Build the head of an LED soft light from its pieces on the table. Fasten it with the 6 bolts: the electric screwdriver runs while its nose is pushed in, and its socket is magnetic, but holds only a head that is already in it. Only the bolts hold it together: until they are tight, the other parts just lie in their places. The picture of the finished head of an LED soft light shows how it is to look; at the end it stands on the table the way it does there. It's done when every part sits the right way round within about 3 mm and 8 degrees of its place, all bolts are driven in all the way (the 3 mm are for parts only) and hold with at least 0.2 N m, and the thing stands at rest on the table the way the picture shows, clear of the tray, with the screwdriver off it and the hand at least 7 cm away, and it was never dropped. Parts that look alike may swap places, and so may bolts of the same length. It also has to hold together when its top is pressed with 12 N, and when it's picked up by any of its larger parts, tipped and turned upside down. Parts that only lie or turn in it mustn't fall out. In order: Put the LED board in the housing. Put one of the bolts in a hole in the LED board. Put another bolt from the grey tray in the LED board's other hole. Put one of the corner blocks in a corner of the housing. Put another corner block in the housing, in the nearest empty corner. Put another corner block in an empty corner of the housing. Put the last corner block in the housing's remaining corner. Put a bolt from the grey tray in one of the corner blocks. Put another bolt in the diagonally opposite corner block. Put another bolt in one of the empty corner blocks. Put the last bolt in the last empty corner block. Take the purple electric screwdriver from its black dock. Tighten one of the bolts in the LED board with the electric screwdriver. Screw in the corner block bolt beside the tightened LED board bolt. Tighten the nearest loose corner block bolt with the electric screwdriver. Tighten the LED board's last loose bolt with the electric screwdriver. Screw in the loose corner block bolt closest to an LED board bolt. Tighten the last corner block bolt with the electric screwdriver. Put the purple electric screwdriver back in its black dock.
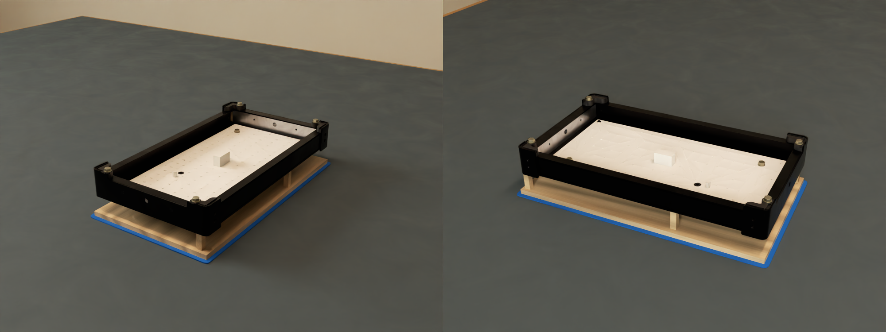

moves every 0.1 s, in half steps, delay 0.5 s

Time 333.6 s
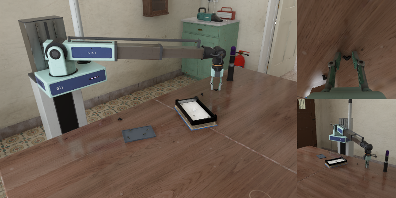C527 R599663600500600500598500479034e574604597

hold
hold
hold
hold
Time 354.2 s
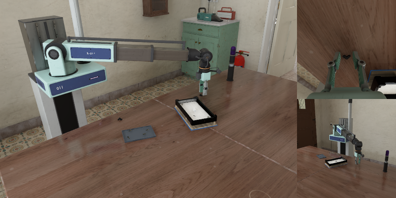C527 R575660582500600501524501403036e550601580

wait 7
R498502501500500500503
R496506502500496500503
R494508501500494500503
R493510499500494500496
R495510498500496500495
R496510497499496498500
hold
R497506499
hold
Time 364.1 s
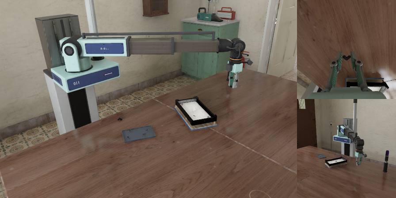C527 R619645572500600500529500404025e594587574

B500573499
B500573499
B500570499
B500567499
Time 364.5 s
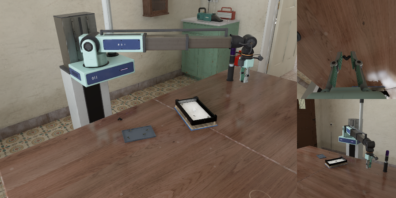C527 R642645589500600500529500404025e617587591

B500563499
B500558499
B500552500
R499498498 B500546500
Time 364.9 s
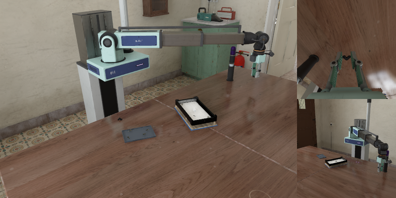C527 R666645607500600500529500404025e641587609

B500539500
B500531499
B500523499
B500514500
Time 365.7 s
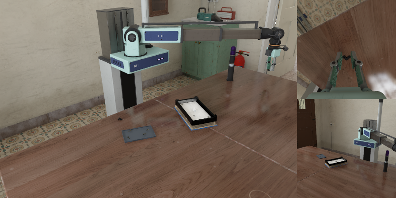C527 R697645629500600500528500404025e672587632

hold
hold
hold
hold
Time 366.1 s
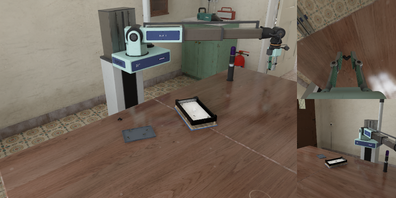C527 R697644630500600500528500404025e672587633

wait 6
R491500491500508500500
R479500479500520500500
R460498459500536500500
R446498444500550500500
R430498429500562500500
R419496419500572500500
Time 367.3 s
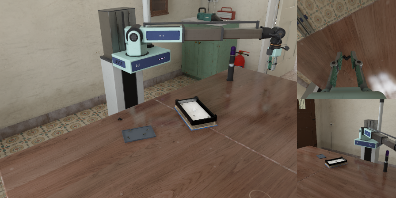C527 R697644630500600500527500404025e672587633

R414494413500576500500
R412490409500578500500
R412492409500578500500
R413496411499580503500
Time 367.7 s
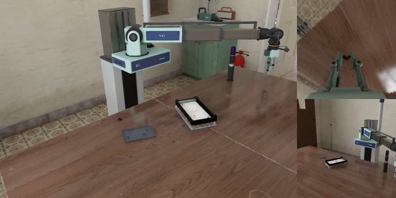C527 R689644622500600500501500400025e664587625

R413498411499580503500
R412496414498580501500
R407496414500578500500
R403498414500578500500
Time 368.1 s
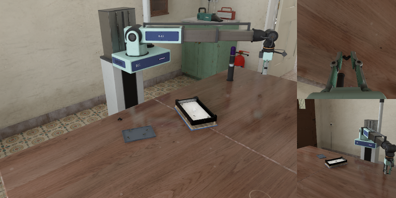C527 R674643606501600501456501410025e649585612

R404500411500580500500
R407502409500580500500
R413502411498580501500
R418502413498578501500
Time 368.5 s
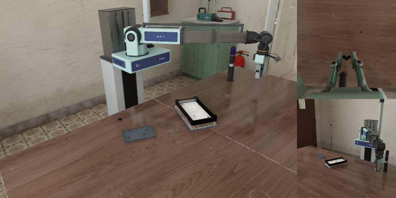C527 R658642591500600500419500441025e634585599

R419502415498578501500
R419500415500578500500
R416498414500580500500
R414496413500580500500
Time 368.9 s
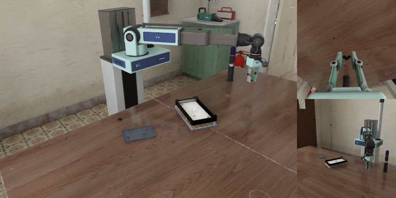C527 R641643576501600500401501486025e618585586

R412496409500580500500
R411498407500578500500
R412500405501578502500
R411502407499578503500
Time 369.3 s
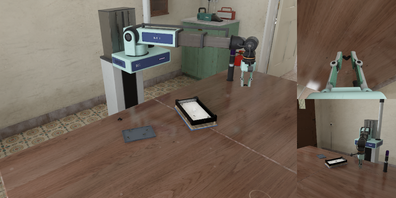C527 R627643561501600500406501533025e605585573

R410500410499580503500
R408498411498580501500
R411498412498580501500
R413500411498578501500
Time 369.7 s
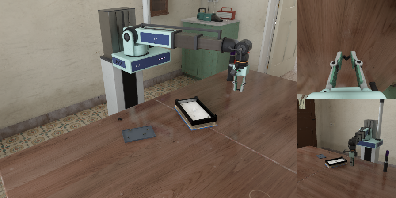C527 R612642545501600501432500573025e591585560

R415502412500578500500
R415502412500578500500
R419502415500576500500
R423502419498572501500
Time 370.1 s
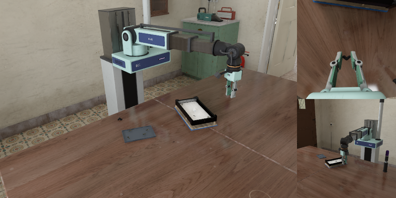C527 R596642529500600500474500596025e578585546

R432502428498564501500
R441502437498554501500
R456508455500540500500
R471516472500524500500
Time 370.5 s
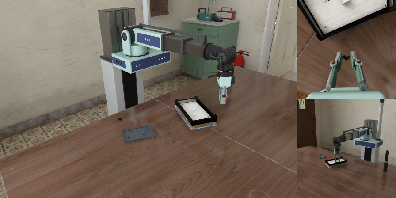C527 R581642514501600500521499598025e565585533

R485516487500512500500
hold
hold
hold
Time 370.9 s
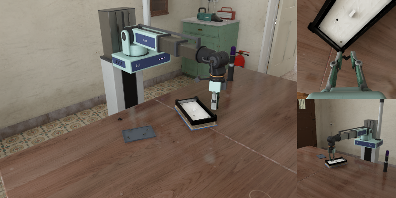C527 R570643502501600500553500585025e556585523

hold
hold
hold
hold
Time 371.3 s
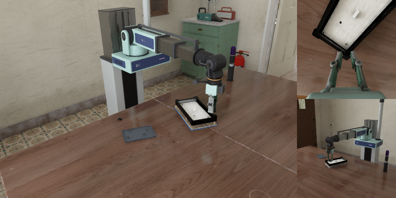C527 R568645501501600500557500582025e555587522

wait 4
R500504500
R502508499500496500500
R502512499
R503512501500494500500
R501512502500494500500
R500512500500494500500
R500512500500494500500
R500512500500494500500
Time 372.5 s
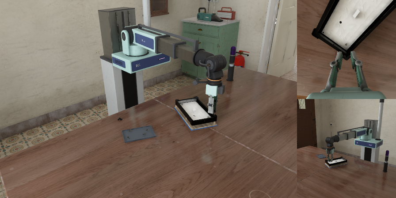C527 R569646501501600500556500583025e555588522

R500510500
R500510500
R500510500
R500508500
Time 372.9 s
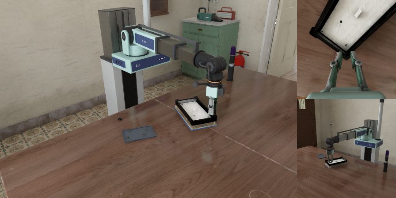C527 R569648501501600500553500585025e555590522

R500508500
hold
R500506500
hold
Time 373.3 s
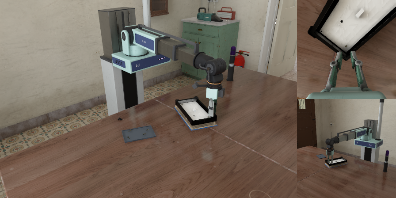C527 R569650501501600500551500586025e555592522

R500504500
hold
hold
hold
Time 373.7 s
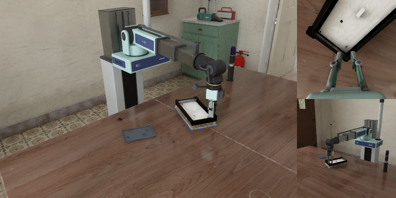C527 R569651501501600500551500586025e555593522

hold
hold
R500502500500500500515
R500502500500500500507
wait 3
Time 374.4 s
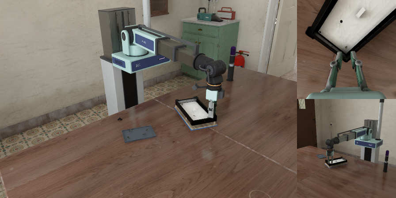C527 R569652501500600500551500586025e555593522

R496500502500502500500
R493500503500506500500
R488500508500510500500
R487500511500512500500
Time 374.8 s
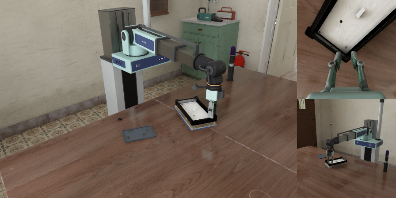C527 R569652501500600500551500586031e555593522

hold
hold
R498500501500502500500
R500500500500502500476
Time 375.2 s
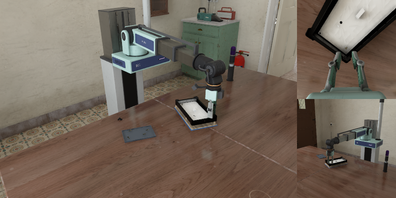C527 R568652501500600500554500584032e554593522

hold
R500500500
hold
hold
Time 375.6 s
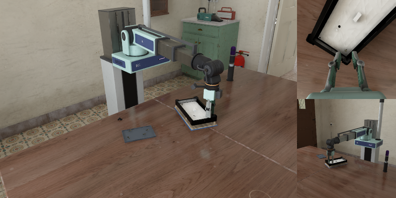C527 R567652502501600500557500582032e553593524

hold
hold
hold
hold
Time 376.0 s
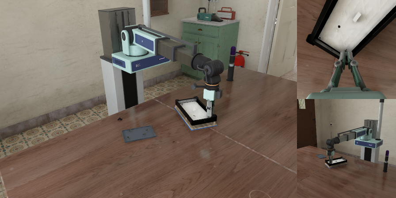C527 R567652502501600500558500582005e553593524

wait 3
R501500497
R503500496
R505498496
R505498496
R505498496
R503500496
R503500496
hold
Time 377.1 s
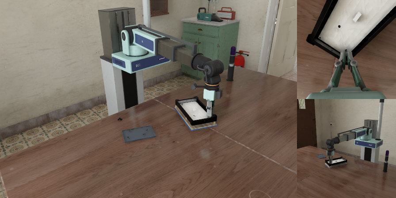C527 R567652502501600500558500582005e553593523

R502500499
R502500499
R504500498
hold
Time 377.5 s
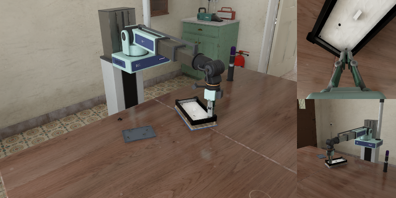C527 R567652501500600500558500582005e554593522

R503500496
hold
R503500496
R500500500
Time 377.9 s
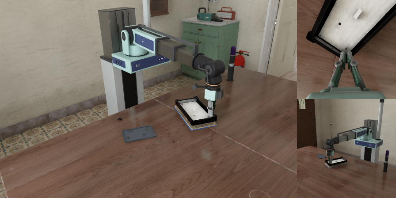C527 R568651501501600500558500582006e554593522

hold
hold
hold
hold
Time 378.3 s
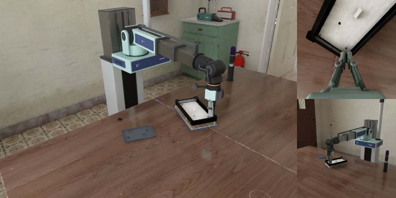C527 R568651501500600500558500582005e554593522

hold
hold
hold
hold
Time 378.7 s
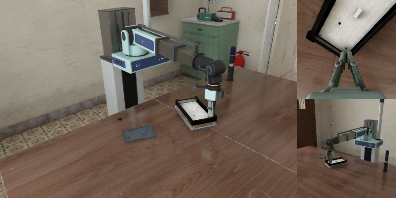C527 R568651501500600500558500582005e554593522

hold
hold
hold
hold
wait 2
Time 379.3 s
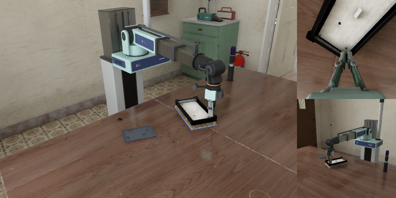C527 R568651501501600500558500582005e554593522

hold
hold
hold
hold
hold
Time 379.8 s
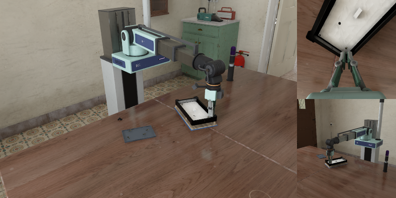C527 R568651501501600500558500582005e554593522

hold
hold
hold
hold
hold
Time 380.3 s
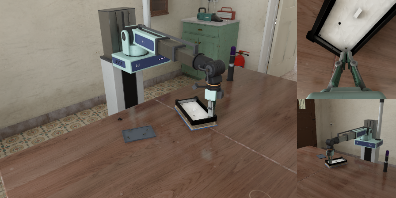C527 R568651501501600500558500582005e554593522

hold
hold
hold
hold
hold
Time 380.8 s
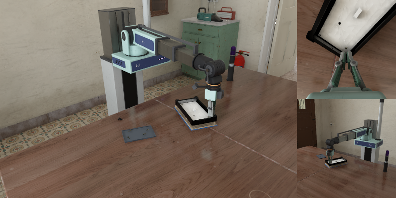C527 R568651501501600500558500582005e554593522

hold
hold
hold
hold
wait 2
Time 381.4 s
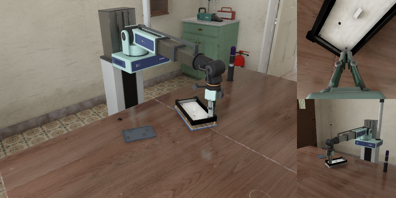C527 R568651501501600500558500582005e554593522

hold
hold
hold
hold
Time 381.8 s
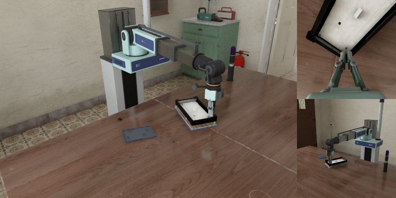C527 R568651501501600500558500582005e554593522

hold
hold
hold
R500500500500500500503
hold
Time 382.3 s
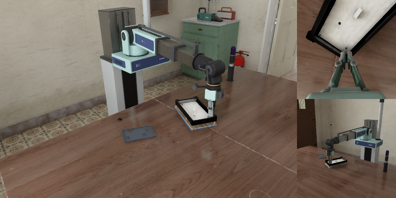C527 R568651501501600500558500582005e554593522

hold
R496498502
R495496503
R495486504
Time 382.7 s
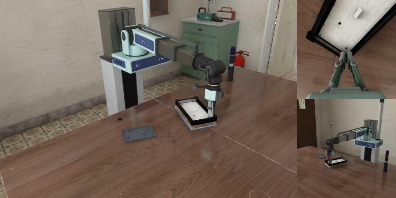C527 R568651501500600500558500582008e554593522

R497470504500500500504
R480462505500490500500
R453464505500476500509
R418476510500460500500
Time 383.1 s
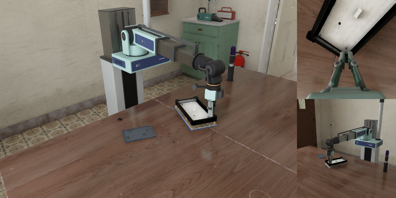C527 R567651501501600500558500582008e554592522

R392490515500446500505
R379496521500438500500
R374496521500434500506
R374496521500434500500
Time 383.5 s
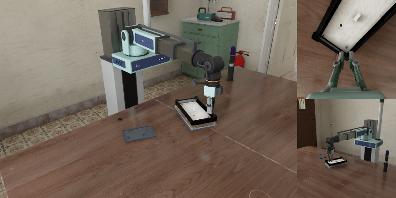C527 R564646502501600500553500585017e551588523

R372498520499434503504
R370498520499434503500
R370498520499434503500
R372498520500434500500
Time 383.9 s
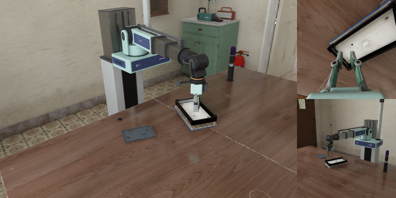C527 R545644505501600500521500598027e533586527

R374502521500434500500
R374506521500434500500
R374512521501434502505
R373516521501434502500
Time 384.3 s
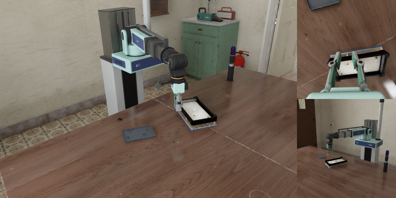C527 R522644509501600500481501598031e514586532

R374518523499434503500
R374518523499436503500
R374518523499436503500
R378520519501436502497
